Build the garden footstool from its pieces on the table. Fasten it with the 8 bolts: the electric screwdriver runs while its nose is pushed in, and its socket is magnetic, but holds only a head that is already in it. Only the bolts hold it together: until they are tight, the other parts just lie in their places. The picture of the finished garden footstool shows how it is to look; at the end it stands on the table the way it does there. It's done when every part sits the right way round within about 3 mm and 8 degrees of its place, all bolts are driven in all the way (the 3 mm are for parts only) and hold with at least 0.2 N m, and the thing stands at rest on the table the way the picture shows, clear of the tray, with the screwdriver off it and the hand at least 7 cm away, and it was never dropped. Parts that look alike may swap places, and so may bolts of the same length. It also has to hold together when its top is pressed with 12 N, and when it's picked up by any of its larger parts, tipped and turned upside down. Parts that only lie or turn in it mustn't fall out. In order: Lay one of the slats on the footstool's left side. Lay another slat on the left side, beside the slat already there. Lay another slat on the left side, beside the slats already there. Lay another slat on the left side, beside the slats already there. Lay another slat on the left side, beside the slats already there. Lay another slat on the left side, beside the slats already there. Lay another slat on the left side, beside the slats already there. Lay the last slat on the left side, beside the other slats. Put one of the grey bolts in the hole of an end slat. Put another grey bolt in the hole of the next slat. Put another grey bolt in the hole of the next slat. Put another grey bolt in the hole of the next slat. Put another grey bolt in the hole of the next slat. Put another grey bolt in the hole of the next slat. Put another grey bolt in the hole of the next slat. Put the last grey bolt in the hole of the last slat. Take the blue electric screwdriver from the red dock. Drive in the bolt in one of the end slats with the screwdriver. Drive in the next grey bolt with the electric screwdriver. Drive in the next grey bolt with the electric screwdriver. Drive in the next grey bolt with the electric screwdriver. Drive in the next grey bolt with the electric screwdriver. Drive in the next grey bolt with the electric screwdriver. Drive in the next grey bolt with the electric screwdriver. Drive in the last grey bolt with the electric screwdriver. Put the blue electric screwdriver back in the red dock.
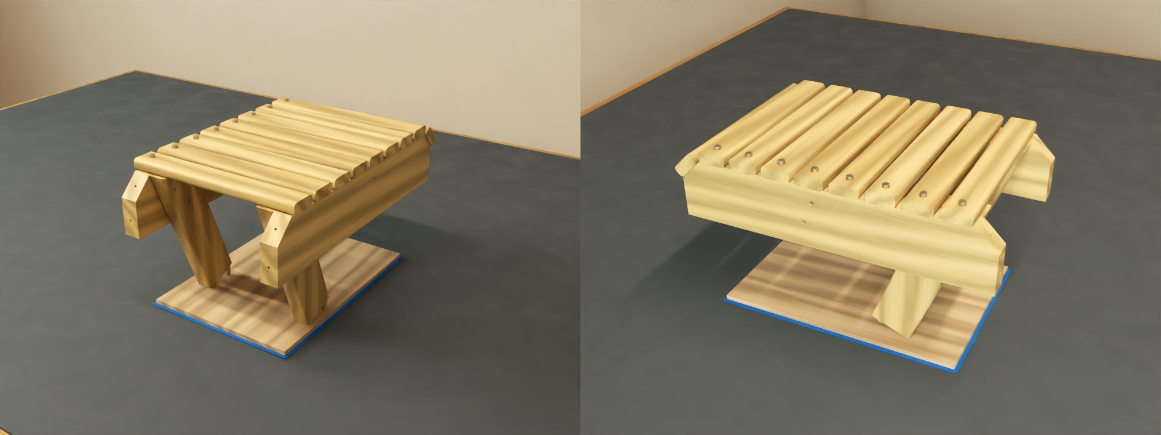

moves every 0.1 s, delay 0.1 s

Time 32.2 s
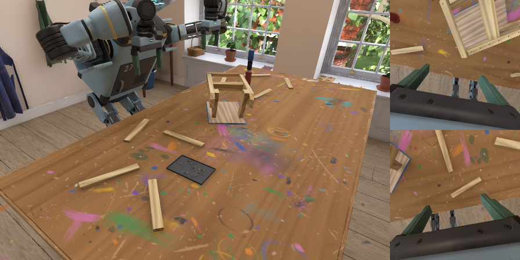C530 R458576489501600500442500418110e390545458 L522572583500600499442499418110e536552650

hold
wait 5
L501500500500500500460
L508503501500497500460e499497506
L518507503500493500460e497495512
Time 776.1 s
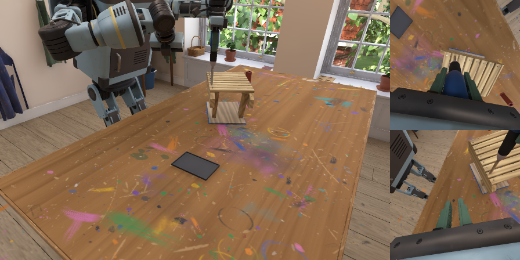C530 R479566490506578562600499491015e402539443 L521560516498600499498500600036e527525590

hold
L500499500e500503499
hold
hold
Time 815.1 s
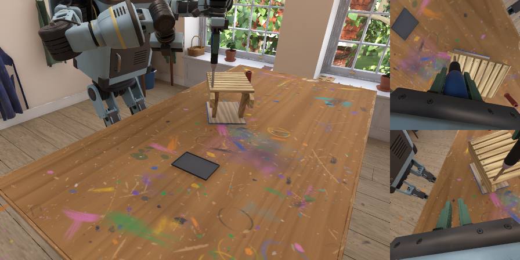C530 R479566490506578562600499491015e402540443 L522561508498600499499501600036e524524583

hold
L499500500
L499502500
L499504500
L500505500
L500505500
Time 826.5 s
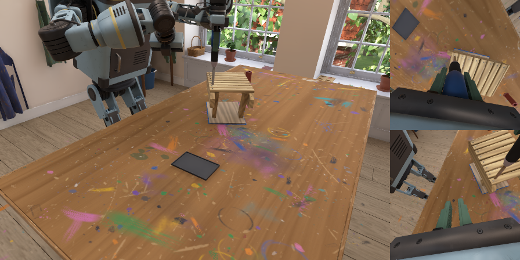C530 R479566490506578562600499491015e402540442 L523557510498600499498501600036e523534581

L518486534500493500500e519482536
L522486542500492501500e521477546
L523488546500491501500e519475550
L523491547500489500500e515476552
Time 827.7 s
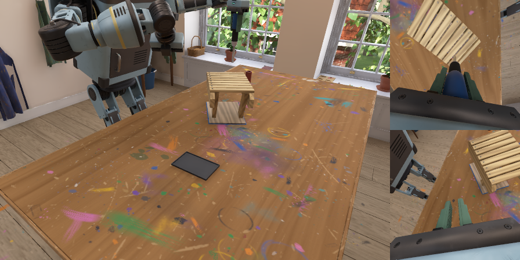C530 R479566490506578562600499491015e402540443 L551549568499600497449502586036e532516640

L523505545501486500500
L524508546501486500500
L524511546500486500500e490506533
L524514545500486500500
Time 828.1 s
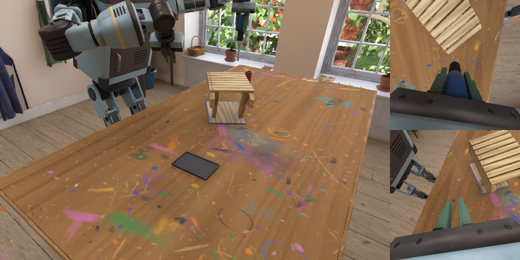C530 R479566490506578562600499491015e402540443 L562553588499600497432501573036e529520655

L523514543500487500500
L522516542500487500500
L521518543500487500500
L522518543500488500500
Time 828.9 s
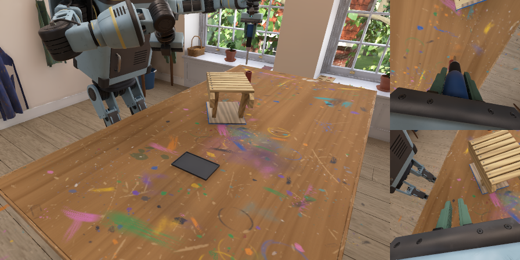C530 R479566490506578562600499491015e402540443 L581568625499600497410501543036e520527672

L519518535500492500500
L515519527500495500500
L510517517500497499500
L505510509
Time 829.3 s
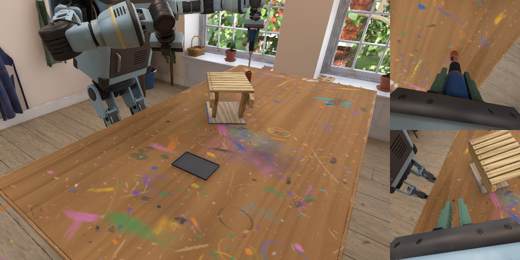C530 R479566490506578562600499491015e402540443 L588577637500600497406501535036e519528674

L501503503
L500499500
hold
hold
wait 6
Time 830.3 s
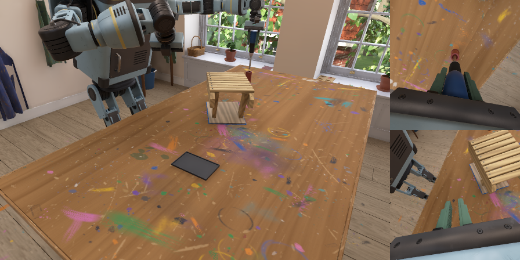C530 R479566490506578562600499491015e402540443 L588578638500600497406501535036e519529674

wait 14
L500501500
L500506501501500500500
L500512502
L500519502
L500523501
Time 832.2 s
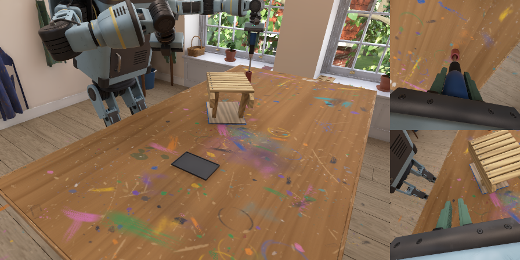C530 R479566490506578562600499491015e402540443 L588582638500600498406501535036e519530674

L500525501
L500524500
L499521500
L499517499
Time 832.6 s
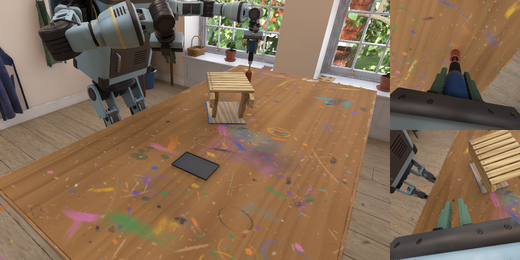C530 R479566490506578562600499491015e402540443 L588593639500600498406501535036e519533674

L499514499
L500511499
L500507500
L500503500
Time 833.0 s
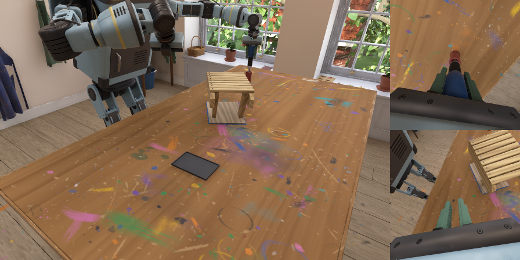C530 R479566490506578562600499491015e402540443 L588599638500600498406501535036e519534673

hold
hold
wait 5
L500501500
L500503500
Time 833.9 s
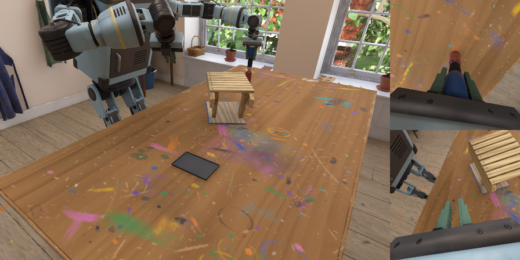C530 R479566490506578562600499491015e402540443 L588600638500600498406501535036e520534673

L500504500
L499504500
L499504500
L499504500
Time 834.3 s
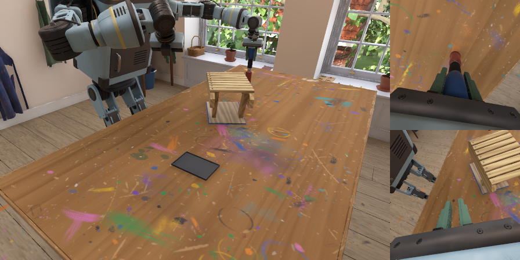C530 R479566490506578562600499491015e402540443 L588602638500600498406501535036e520535673

L500503500
L500503500
L500503500
L500503500
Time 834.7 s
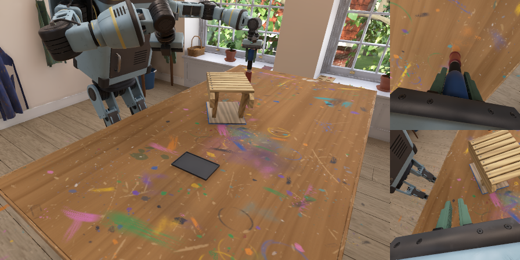C530 R479566490506578562600499491015e402540443 L588604638500600498406501535036e520535673

L500503499
L500499500
hold
hold
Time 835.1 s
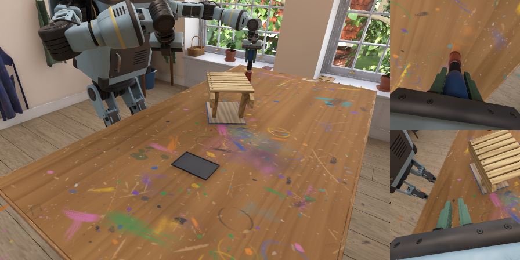C530 R479566490506578562600500491015e402540443 L588604639500600498406501535036e520535673

L500499499
hold
hold
hold
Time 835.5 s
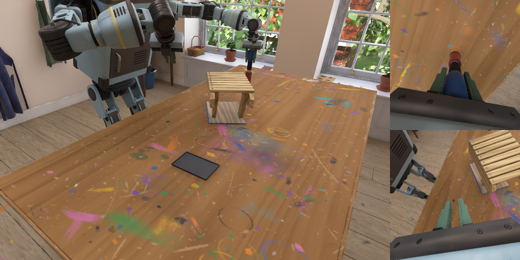C530 R479566490506578562600499491015e402540443 L588604639500600498406501535036e520535673

hold
hold
L500500499499500500528
hold
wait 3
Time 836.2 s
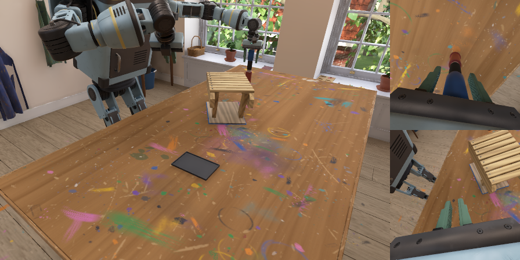C530 R479566490506578562600499491015e402540443 L588604638500600497406501535064e520535673

hold
L499498500
L500494500
L501488500
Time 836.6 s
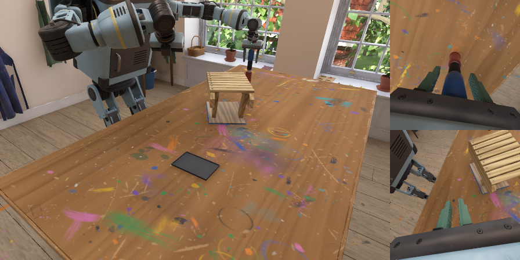C530 R479566490506578562600499491015e402540443 L588603638500600497406501535064e520535673

L501480500
L500473500
L500469500
L500468501
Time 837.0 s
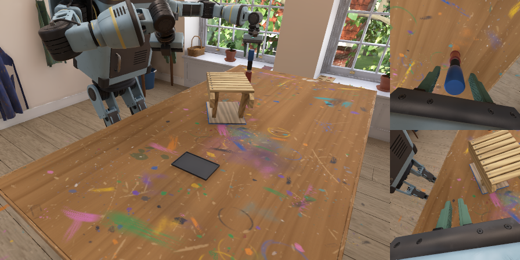C530 R479566490506578562600499491015e402540443 L588593638500600497406501535064e519533674

L499470501
L499474500
L500480500
L500487500
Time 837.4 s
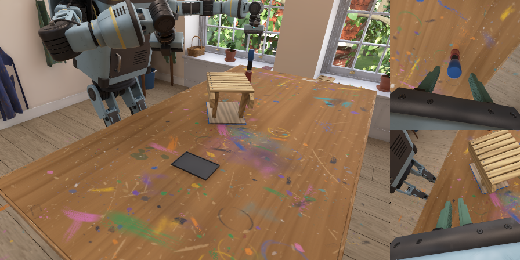C530 R479566490506578562600499491015e402540443 L588581639500600497406501535064e519531674

L500494500
hold
L500500500
hold
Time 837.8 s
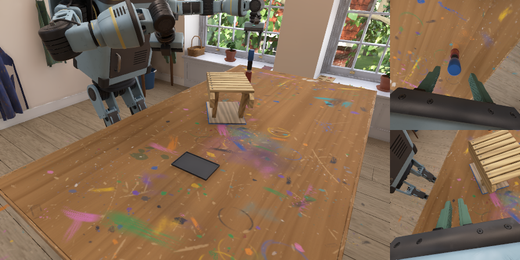C530 R479566490506578562600499491015e402540443 L588580639500600497406501535064e519530674

hold
hold
hold
hold
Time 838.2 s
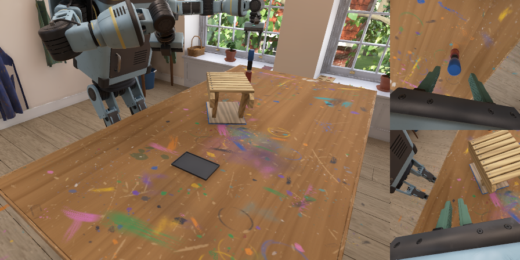C530 R479566490506578562600499491015e402540443 L588580639500600497406501535064e519530674

hold
hold
hold
hold
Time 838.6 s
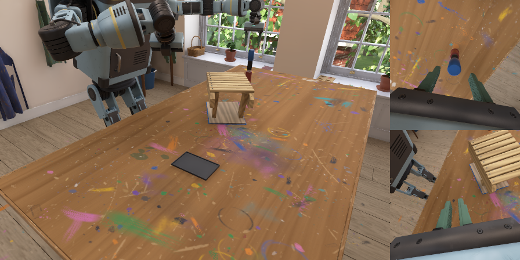C530 R479566490506578562600499491015e402540443 L588580639500600497406501535064e519530674

done
